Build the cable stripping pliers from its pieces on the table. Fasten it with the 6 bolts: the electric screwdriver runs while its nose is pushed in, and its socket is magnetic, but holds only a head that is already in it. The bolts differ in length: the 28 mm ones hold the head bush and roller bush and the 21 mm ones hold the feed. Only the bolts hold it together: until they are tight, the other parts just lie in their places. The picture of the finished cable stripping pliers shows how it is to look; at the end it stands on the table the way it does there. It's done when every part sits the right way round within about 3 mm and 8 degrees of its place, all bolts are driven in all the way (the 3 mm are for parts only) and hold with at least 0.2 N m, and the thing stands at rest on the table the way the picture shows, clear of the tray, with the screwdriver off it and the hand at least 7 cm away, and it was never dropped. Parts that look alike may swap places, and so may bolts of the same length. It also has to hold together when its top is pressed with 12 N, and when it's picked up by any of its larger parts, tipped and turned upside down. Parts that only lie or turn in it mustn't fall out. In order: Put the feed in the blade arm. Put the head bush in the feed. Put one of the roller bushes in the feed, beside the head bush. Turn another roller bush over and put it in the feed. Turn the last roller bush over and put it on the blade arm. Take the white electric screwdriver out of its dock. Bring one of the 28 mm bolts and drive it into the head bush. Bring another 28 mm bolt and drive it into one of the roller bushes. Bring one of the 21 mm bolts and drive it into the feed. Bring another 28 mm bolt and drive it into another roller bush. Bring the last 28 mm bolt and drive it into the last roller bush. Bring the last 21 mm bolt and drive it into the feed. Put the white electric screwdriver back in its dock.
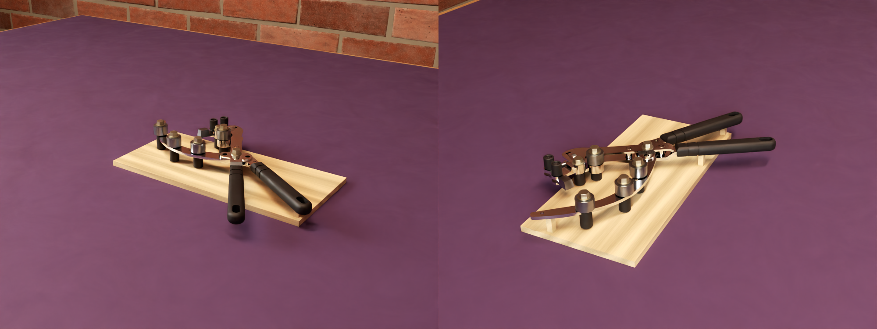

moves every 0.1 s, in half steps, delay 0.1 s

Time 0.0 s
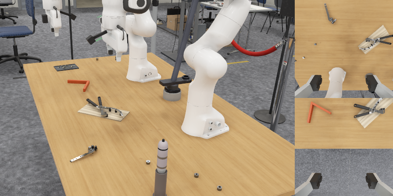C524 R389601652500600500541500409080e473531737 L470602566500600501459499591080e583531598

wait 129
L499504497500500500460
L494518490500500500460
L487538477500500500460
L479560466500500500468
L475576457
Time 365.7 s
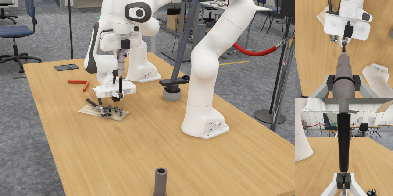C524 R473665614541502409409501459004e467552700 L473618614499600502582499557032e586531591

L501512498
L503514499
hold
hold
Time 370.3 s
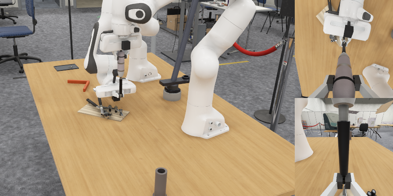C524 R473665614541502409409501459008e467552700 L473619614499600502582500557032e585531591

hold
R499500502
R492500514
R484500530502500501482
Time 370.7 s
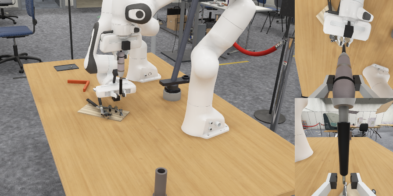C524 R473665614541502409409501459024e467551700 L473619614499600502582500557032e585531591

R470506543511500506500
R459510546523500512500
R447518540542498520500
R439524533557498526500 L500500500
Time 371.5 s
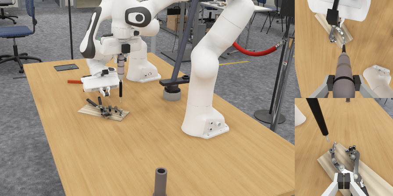C524 R453672630534559427409501458001e471542711 L473624615499600502582500557032e583530591

R467530512531502519500 L499536502
R484542505518500512500 L500528500
R494540503509500505500 L500516500
R500526500 L500508500
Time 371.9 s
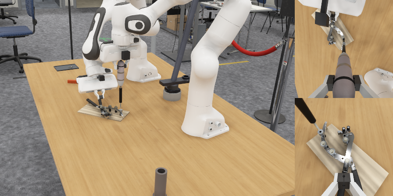C524 R446679633528576441409501458001e472543708 L473631615499600502582500557032e579529592

R500516500 L499502502
R500510500
R500506500e506504492
hold
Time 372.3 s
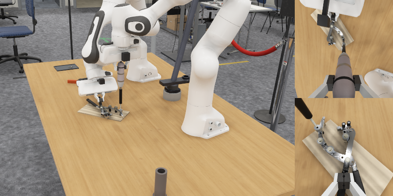C524 R446682633527576441409501459001e471546705 L473632615499600502582500557032e578529592

hold
hold
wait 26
L501500498
hold
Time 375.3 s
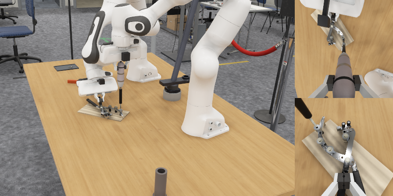C524 R446682633527576441409501459001e472546704 L473632615499600502582500557032e578529592

L503502499
L503502499
L503504499
L501504498
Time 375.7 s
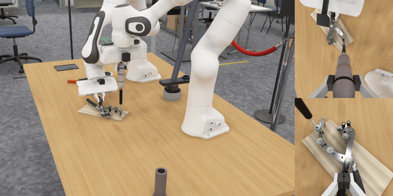C524 R446682633527576441409501459001e472546704 L473633615499600502582500557032e578529592

L500504500
L500504500
L500504500
L501504498
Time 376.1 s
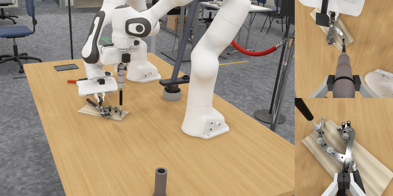C524 R446682633527576441409501459001e472546704 L473634615499600502582500557032e578529592

L501504498
L498504499
L498504499
hold
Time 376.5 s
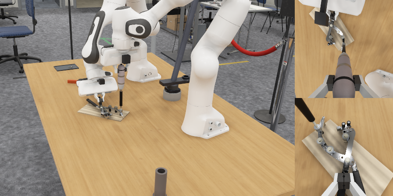C524 R446682633527576441409501459001e472546704 L473635615499600502582500557032e577529592

L501504498
L500504500
L500506500
L500504500
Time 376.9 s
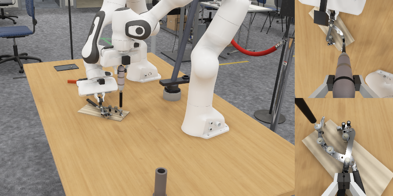C524 R446682633527576441409501459001e472546704 L473636615499600502582500557032e576529592

L500504500
L500504500
L500504500
L500504500
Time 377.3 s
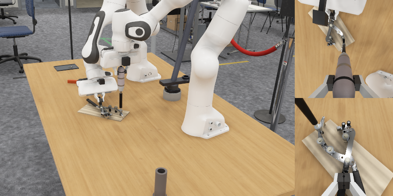C524 R446682633527576441409501459001e472546704 L473638615499600502582500557032e575529592

L500504500
L500506500
L500504500
L500498500
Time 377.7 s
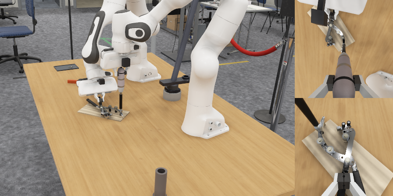C524 R446682633527576441409501459001e472546704 L473639615499600502582500557032e574528592

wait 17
L500502500
L500506500
L500510500
hold
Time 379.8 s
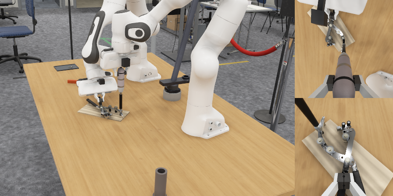C524 R446682633527576441409501459001e472546704 L473639615499600502582500557032e574528592

hold
hold
L501508498
hold
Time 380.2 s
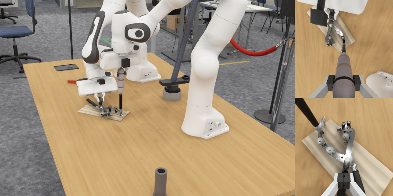C524 R446682633527576441409501459001e472546704 L473639615499600502582499557032e573528593

L502508501
L502508501
hold
L501510498
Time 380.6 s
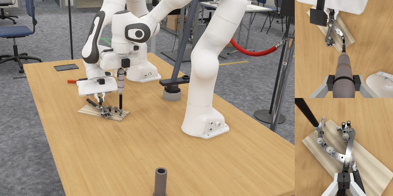C524 R446682633527576441409501459001e472546704 L473640615499600502582500557032e573528593

hold
hold
hold
hold
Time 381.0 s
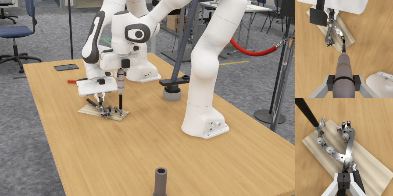C524 R446682633527576441409501459001e472546704 L473640615499600502582499557032e573528593

L502508501
hold
hold
L501508498
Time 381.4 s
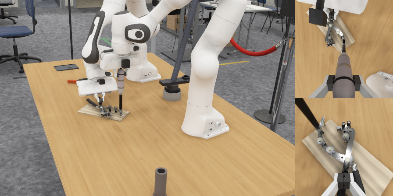C524 R446682633527576441409501459001e472546704 L473640615499600502582500557032e573528593

hold
hold
hold
hold
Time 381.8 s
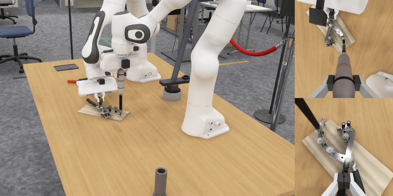C524 R446682633527576441409501459001e472546704 L473640615499600502582499557032e572528593

L502508501
hold
L501508498
L501508498
